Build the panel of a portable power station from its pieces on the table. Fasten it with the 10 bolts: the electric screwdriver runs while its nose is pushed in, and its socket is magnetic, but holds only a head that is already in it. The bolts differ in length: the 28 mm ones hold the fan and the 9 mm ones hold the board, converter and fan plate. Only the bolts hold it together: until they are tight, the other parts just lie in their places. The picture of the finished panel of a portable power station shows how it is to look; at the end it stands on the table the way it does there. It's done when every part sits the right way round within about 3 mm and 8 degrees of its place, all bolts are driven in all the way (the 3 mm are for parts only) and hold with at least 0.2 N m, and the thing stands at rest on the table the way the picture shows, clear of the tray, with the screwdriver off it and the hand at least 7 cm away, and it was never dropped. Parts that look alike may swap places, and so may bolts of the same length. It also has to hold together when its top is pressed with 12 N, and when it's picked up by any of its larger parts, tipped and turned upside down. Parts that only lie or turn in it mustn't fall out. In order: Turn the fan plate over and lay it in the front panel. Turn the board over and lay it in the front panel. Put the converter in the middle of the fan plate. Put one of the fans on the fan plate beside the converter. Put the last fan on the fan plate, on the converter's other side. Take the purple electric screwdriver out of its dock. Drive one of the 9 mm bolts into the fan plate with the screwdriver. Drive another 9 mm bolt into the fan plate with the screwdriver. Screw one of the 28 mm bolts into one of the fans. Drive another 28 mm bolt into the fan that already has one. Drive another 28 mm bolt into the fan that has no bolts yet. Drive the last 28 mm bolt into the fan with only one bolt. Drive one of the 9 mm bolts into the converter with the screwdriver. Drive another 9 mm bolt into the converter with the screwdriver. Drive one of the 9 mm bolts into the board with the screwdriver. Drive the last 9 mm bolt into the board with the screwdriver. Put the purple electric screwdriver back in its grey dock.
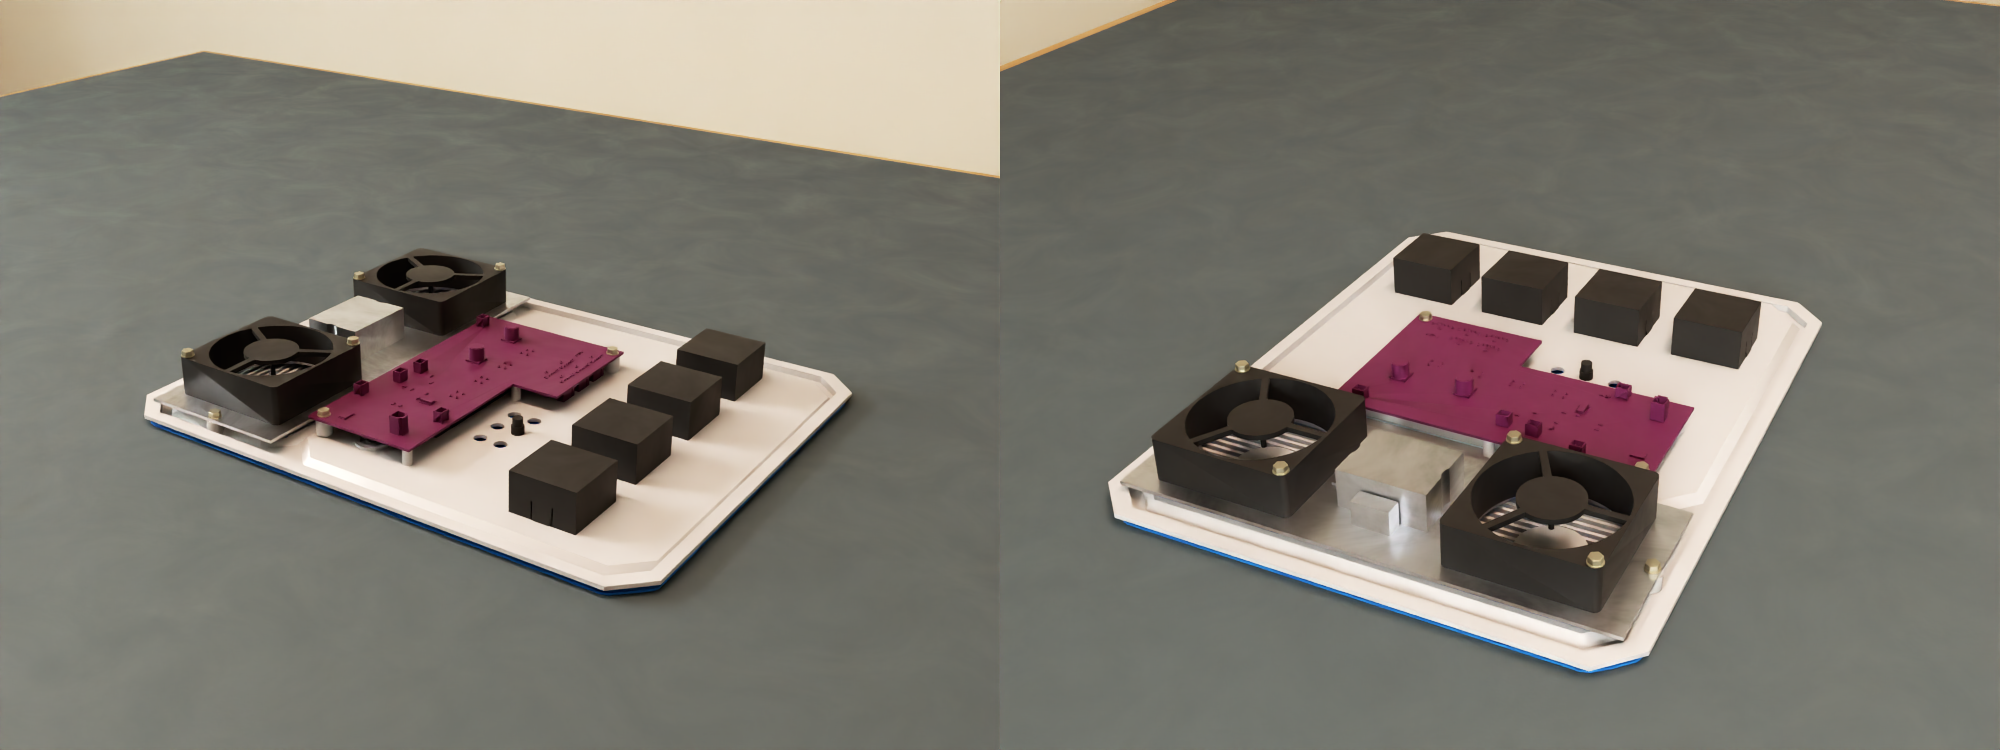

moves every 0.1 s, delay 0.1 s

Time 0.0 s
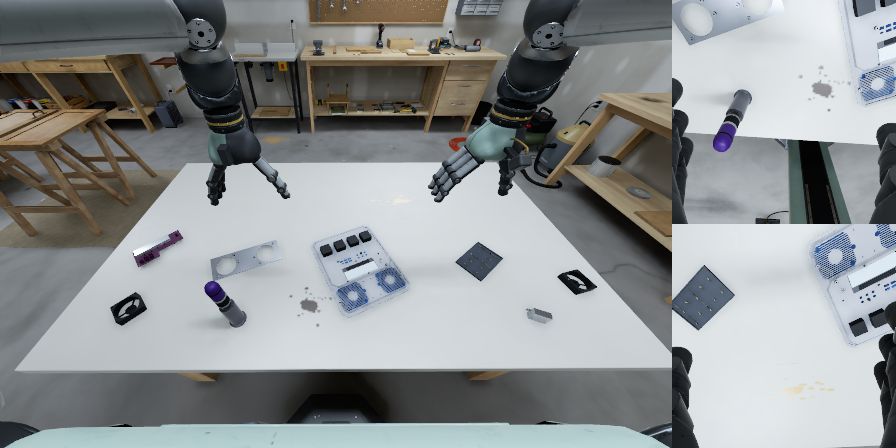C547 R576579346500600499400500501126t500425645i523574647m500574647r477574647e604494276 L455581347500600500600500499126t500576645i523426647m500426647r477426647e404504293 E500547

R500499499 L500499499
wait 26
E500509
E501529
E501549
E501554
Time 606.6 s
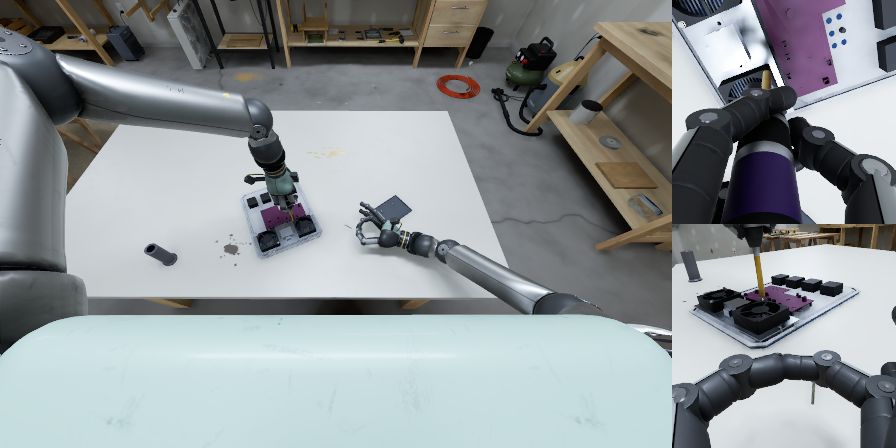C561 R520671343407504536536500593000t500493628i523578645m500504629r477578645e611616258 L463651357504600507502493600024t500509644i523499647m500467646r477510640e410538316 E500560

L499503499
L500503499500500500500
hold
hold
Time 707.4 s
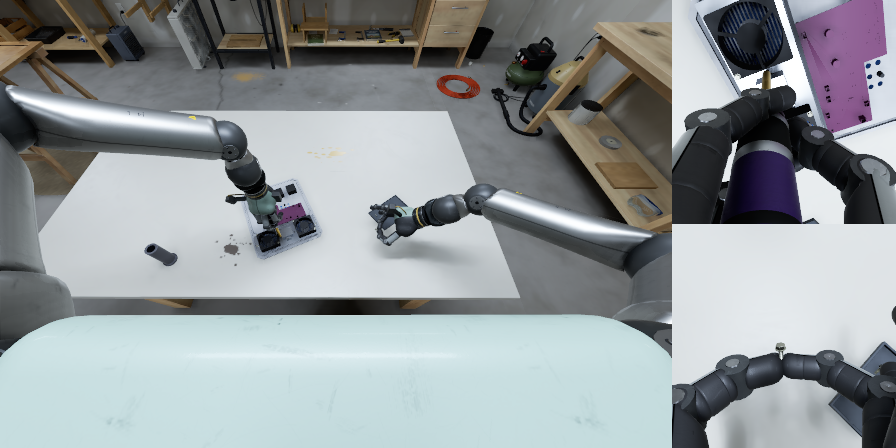C561 R535667337427566519518491598000t500491628i523577645m500505630r477577645e631585270 L452655343503600507502493600024t500508644i523498647m500467646r477510640e395542309 E500560

R481508506504512534500 L498499499
R479508507505509534500t500504498m500493496 L499499497
R479508507505506531500 L501499499
R479508506505504526500 L501499501
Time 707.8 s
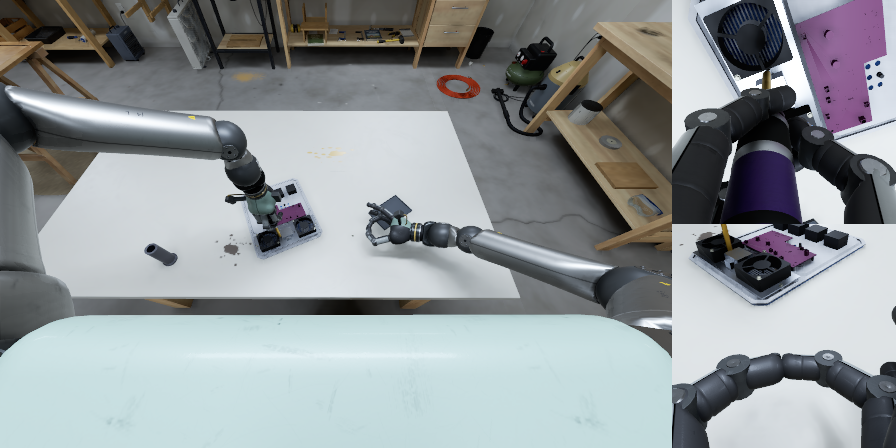C561 R526669341409523533534499594000t500492628i523577645m500505630r477577645e624601264 L452655343504600507502493600024t500509644i523498647m500467646r477510640e394542309 E500560

R482507504505502519500
R487505502504501511500 L499499499
R493502501 L499500498
R497500500501501501500
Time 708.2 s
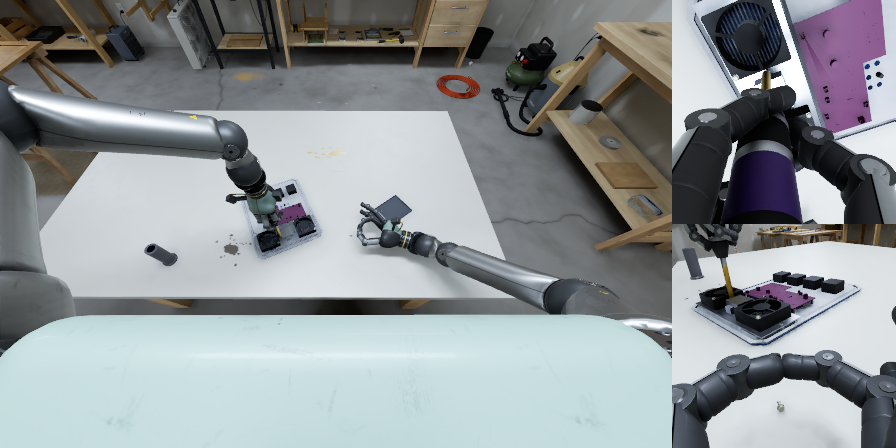C561 R520671342406504535535501594000t500492628i523577645m500505630r477577645e614611264 L452656343503600507502493600024t500508644i523498647m500467646r477510640e395542309 E500560

hold
hold
hold
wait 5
L500500499
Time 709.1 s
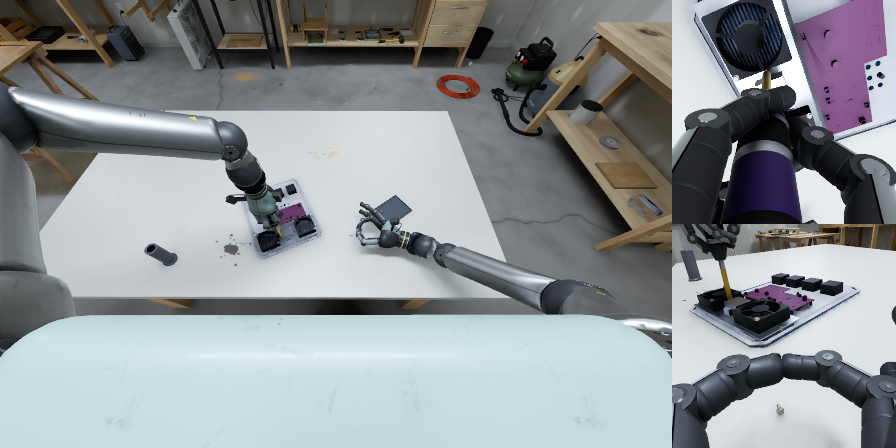C561 R520671342407504536536500593000t500492628i523577645m500505630r477577645e614611264 L452656343504600507502493600024t500509644i523498647m500467646r477510640e395542309 E500560

L500503499
L500504499
R500499499 L500505498
L500505498e499510500
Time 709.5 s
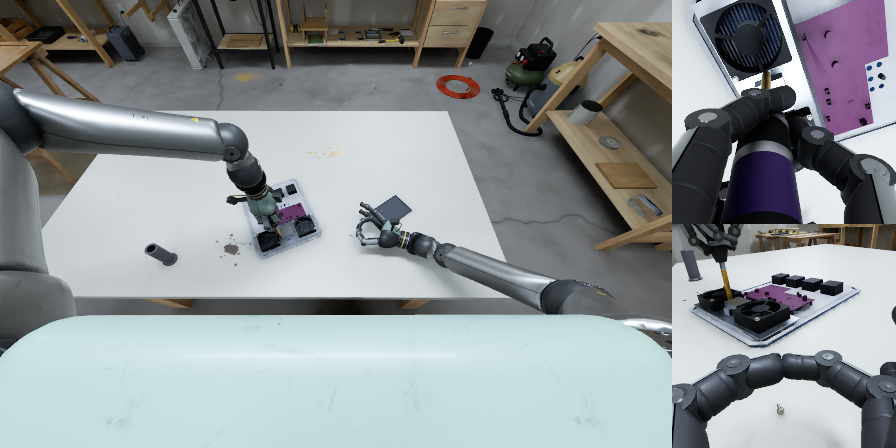C561 R520671342407504536536500593000t500492628i523577645m500505630r477577645e614611264 L452657343503600507502493600024t500508644i523498647m500467646r477510640e395543309 E500560

hold
Le498509499
hold
hold
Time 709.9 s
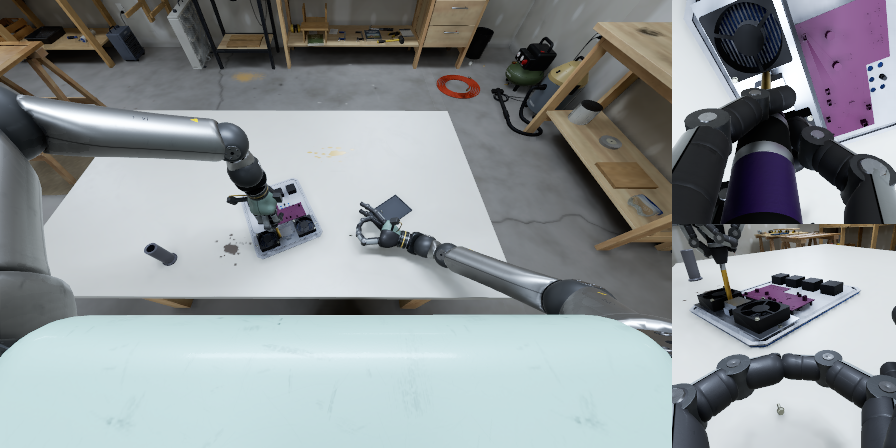C561 R520671342407504536536500593000t500492628i523577645m500505630r477577645e614611264 L452657344503600507502493600024t500508644i523498647m500467646r477510640e394545309 E500560

hold
hold
L499503498
hold
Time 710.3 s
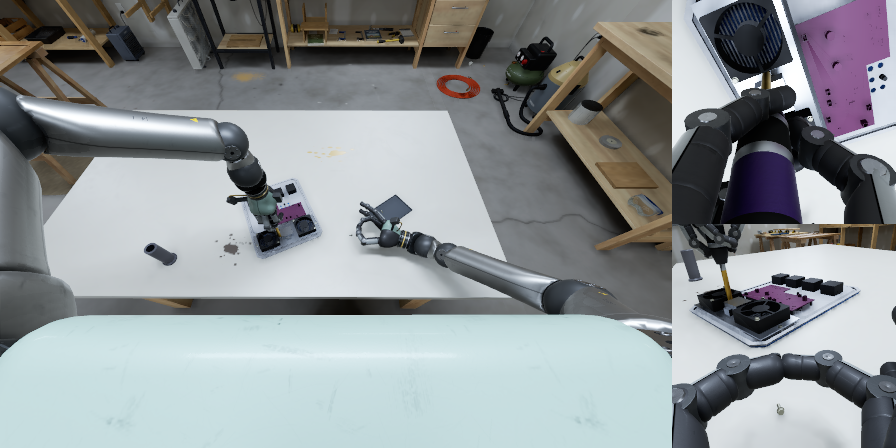C561 R520671343407504536536500593000t500492628i523577645m500505630r477577645e614611264 L452657344503600507502493600024t500508644i523498647m500467646r477510640e394545309 E500560

L500503498
hold
hold
hold
